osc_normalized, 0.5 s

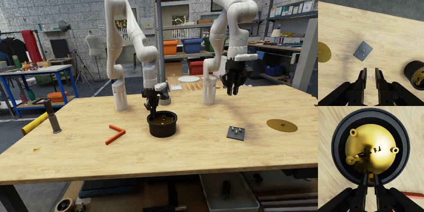R 376 -76 111, 0 0 -100, 87 -49 0, 14. L 491 304 249, 0 0 -100, 16 -99 0, 20. Camera 1205 -25 501, -92 -2 -40, 1 100 -7

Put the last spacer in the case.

[-0.003, 0.001, -0.031, 0.006, -0.003, -0.007, 1.00, 0.000, 0.000, 0.000, 0.000, 0.000, 0.000, 0.54]
